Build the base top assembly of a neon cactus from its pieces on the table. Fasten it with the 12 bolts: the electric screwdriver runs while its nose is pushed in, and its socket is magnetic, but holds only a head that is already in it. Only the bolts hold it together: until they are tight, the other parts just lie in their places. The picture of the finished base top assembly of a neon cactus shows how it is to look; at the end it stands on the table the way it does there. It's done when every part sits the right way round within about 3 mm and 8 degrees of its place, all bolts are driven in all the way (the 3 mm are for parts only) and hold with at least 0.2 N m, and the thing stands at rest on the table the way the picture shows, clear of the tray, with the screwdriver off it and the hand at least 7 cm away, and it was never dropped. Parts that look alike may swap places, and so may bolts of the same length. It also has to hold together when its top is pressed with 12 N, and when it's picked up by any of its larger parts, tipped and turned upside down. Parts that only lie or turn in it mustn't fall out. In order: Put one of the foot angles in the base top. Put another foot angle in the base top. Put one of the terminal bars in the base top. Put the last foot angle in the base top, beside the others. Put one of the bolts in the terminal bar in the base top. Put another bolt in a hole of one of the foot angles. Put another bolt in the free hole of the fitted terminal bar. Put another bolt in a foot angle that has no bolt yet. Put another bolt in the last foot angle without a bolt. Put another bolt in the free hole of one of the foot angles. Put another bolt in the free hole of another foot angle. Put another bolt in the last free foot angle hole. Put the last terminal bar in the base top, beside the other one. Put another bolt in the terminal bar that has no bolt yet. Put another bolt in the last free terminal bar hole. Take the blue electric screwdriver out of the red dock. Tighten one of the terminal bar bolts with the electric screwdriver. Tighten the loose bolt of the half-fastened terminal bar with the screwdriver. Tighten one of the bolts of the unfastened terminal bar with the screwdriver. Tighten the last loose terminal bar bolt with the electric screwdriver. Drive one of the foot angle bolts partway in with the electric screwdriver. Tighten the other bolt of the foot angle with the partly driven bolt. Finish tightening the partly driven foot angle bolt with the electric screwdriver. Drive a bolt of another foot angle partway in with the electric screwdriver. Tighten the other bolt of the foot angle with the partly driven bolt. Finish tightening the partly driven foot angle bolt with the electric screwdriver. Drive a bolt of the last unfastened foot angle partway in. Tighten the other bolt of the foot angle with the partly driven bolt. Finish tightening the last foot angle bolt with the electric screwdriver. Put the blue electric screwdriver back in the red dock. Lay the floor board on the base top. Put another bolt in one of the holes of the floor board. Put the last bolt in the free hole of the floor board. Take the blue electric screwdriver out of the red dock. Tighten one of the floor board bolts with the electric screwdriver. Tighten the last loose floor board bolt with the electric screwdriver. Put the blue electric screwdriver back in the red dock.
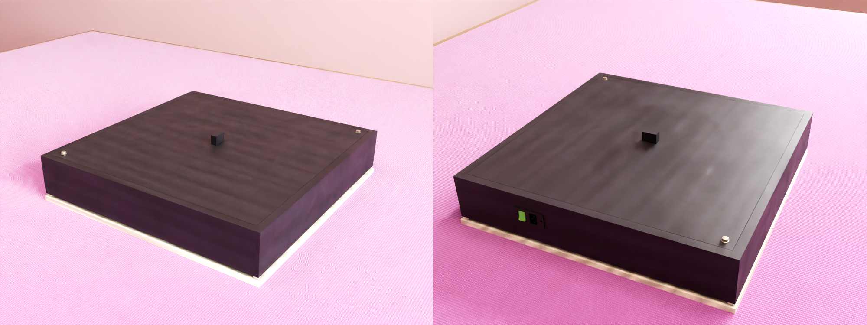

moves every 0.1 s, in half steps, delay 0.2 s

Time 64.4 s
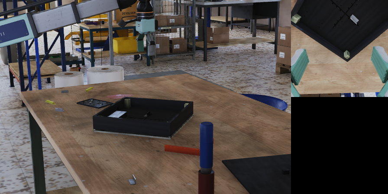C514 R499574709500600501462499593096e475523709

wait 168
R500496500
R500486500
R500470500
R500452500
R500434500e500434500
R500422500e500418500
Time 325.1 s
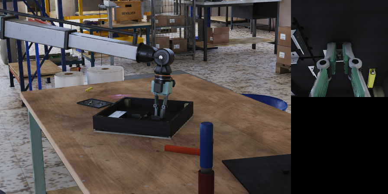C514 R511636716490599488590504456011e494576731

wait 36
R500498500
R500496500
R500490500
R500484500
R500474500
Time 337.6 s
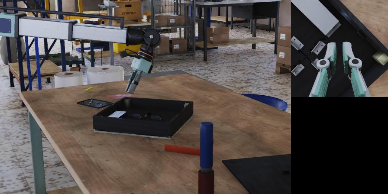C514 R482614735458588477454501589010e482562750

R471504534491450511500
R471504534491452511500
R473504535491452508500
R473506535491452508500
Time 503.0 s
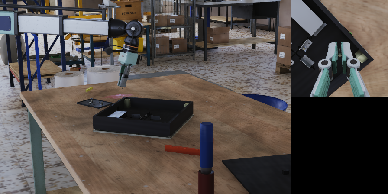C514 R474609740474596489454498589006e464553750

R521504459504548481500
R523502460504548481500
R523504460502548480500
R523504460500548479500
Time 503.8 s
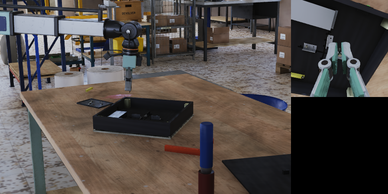C514 R481610727493600503506498600006e461552733

R522512457495546481500
R522516457495546481500
R522520457492548482500
R524524458491548483500
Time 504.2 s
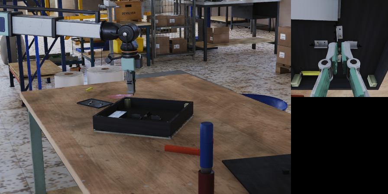C514 R484612721503600502531497595006e459553727

R523532460491546483500
R521542463490542485500
R516550472493532489500
R510552483495520493500
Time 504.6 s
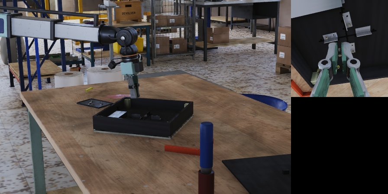C514 R487615714512599496553497585006e457557725

R505544491498510496500
R502534497
R501526498
R500518500
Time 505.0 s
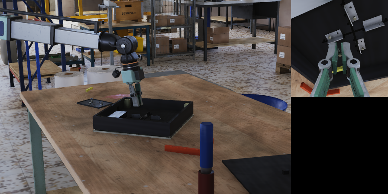C514 R489623711516598491564497576006e457564724

R500512500
hold
hold
hold
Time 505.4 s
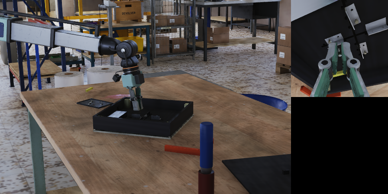C514 R489626711516598490565497576006e457567724

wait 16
R498508499
R498518499
R498526499
R498528499
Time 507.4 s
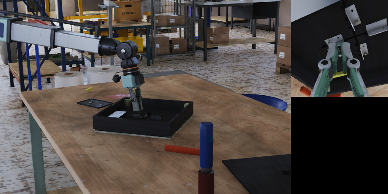C514 R489627711516598490565497576006e457567724

R498526499
R498524499
R498520499
R498516499
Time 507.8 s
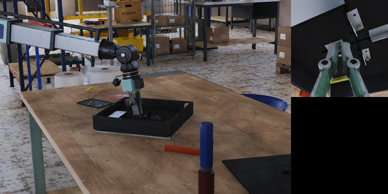C514 R489631710516598490565497576006e457571724

R500510500
R500506500
hold
hold
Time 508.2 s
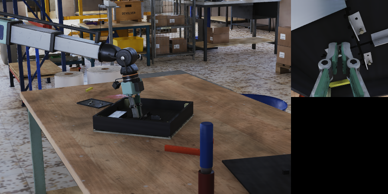C514 R489633710516598490565497576006e457573724

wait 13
R500500500501500498500
hold
hold
hold
hold
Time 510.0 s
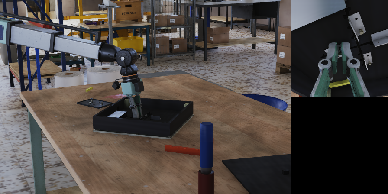C514 R489634710516598490565497576006e457573724

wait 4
R500502500
R500504500
hold
R500504500
R500504500
R500504500
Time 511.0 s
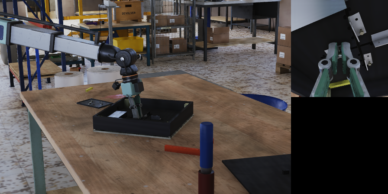C514 R489634710516598491565496576006e457574724

R500504500
R500504500
R500504500
R500504500
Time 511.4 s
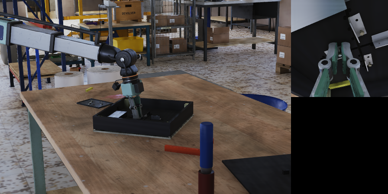C514 R489635710517598491565496576006e457574724

R500506500
hold
R500504500
R500504500
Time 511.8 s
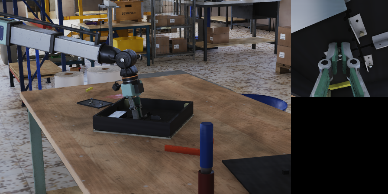C514 R489635710517598491565496576006e457575724

R500504500
R500504500
R500504500
R500504500
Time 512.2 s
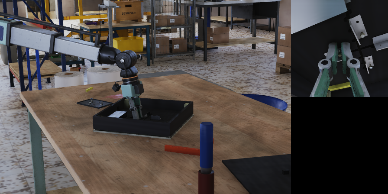C514 R489636710517598491565496576006e457575724

hold
R500500500
hold
hold
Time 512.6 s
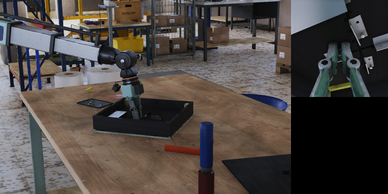C514 R489636710517598491565496576006e457576724

hold
hold
R500500500500500500514
R500500500500500500504
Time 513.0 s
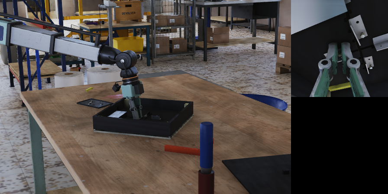C514 R489636710516598491565496576006e457575724

hold
hold
hold
hold
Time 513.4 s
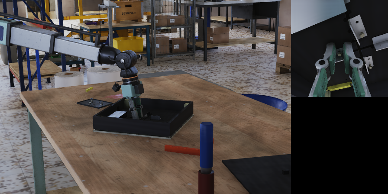C514 R489636710517598491565496576023e457575724

hold
hold
hold
hold
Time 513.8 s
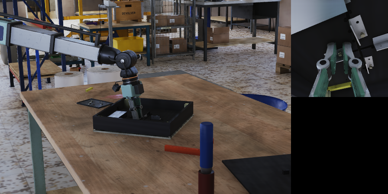C514 R489636710516598491565496576010e457575724

hold
hold
hold
hold
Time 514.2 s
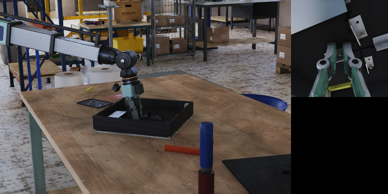C514 R489636710516598491565496576010e457575724

hold
hold
hold
hold
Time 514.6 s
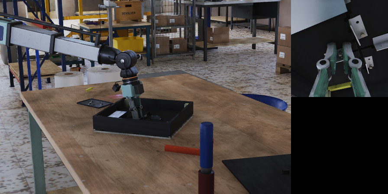C514 R489636710516598491565496576010e457575724

hold
hold
hold
hold
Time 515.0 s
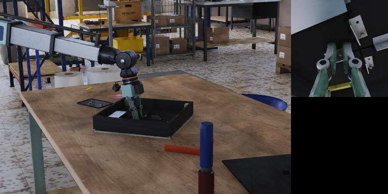C514 R489636710516598491565496576010e457575724

hold
hold
hold
hold
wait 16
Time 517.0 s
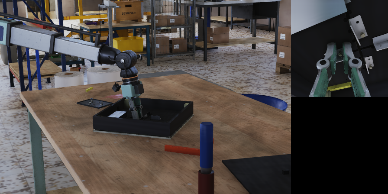C514 R489636710516598491565496576010e457575724

hold
hold
hold
hold
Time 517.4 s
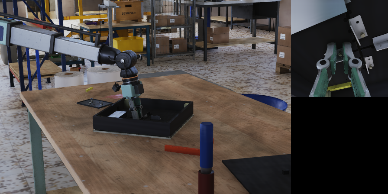C514 R489636710516598491565496576010e457575724

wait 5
R500498500
R500492500
R500482500
R502470501
R500458504502496501500
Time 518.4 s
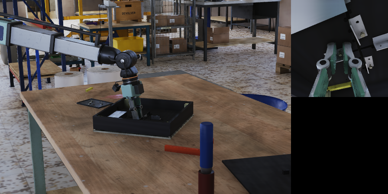C514 R489636710516598491565496576010e457575724

R496448511502488504500
R491446520505476507500
R484450528506464510500
R480460535508456514500
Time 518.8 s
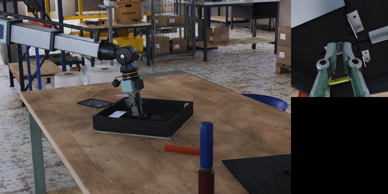C514 R489630711516598491564496577010e457570724

R478468538508452514500
R476474539507452516500
R476480539507452516500
R476482539505452516500
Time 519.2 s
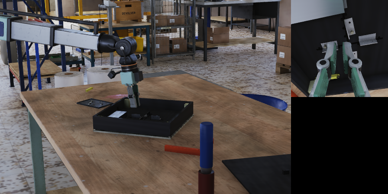C514 R486623715511599498547497588010e457564725

R476484539505450516500
R477486540504450518500
R476488539504450518500
R476488539501450519500
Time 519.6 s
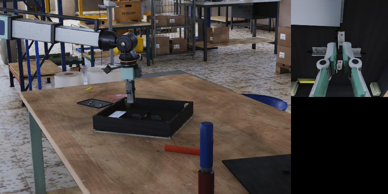C514 R483621721504600502526497596010e457561728

R476490539499450518500
R476490539497450517500
R477492537497452517500
R477494537497452517500
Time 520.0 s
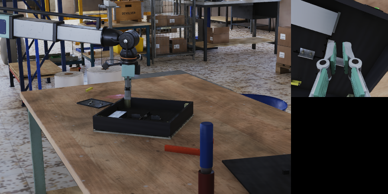C514 R479618727493600503497497600010e459559733

R476494539495452518500
R476494539495450518500
R476494539493450517500
R476494539491450516500
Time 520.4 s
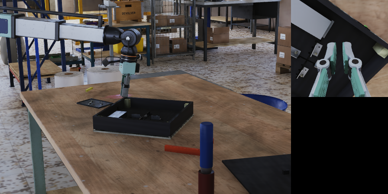C514 R476617733486599499474497597010e460559740

R477494537491450516500
R477494537489450515500
R477494537490450513500
R478496538489452512500
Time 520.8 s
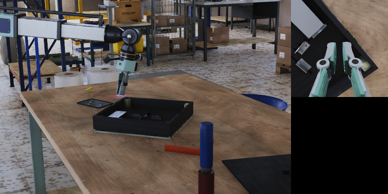C514 R472616739478597489447498585010e460559750

R477496537489452512500
R478498538487452511500
R479498537485450510500
R479498537485450510500
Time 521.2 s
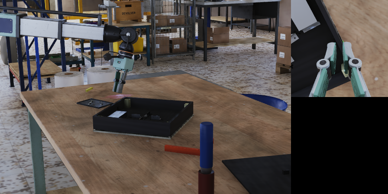C514 R468616745476594477427498568010e457560761

R479500537483450509500
R479500537484450507500
R478500536483450506500
R478500538484450505500
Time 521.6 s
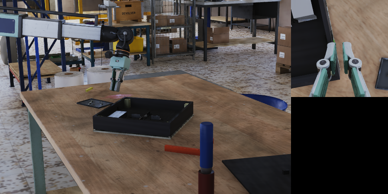C514 R465616751479591464412498547010e452561773

R479500537484450505500
R479500537483452502500
R479500537483452502500
R479500537484450500500
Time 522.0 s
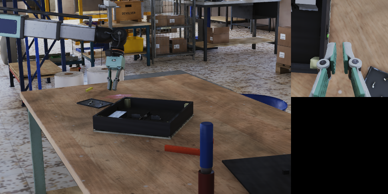C514 R462616756488587452403499522010e444563784

R478502538484450500500
R479504537483450497500
R481504538483450497500
R483504539482450495500
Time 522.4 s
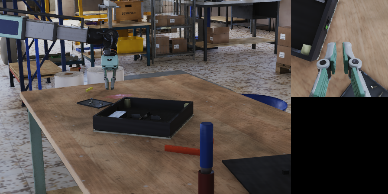C514 R459616762501582443400499497010e433565793

R483502539482450495500
R482504540483450493500
R482504540485450494500
R479504541486450492500
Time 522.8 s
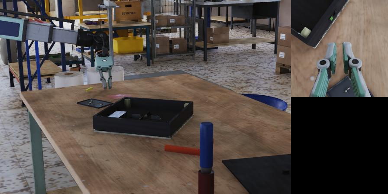C514 R456616768518576438404499471010e421568800

R480506539486450492500
R480506539485450489500
R482508540488450489500
R482508540488450489500
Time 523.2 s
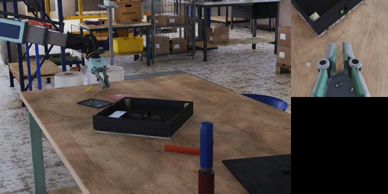C514 R453617774538570439415499447010e408571804

R481508542489450487500
R481510542489452487500
R483510543490450485500
R483512543492450486500
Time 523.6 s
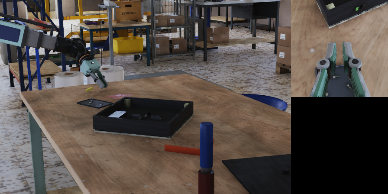C514 R450618780557563447432500427010e395575804

R483514543493450484500
R480518544493450484500
R480520544495450484500
R480522544495450484500
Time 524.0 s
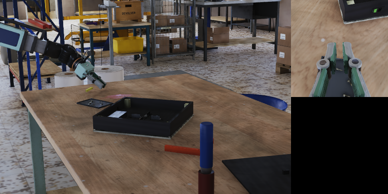C514 R448620786573555461453500412010e383579803

R480526544497450485500
R481532542497454485500
R482542536500460488500
R483550530500468491500
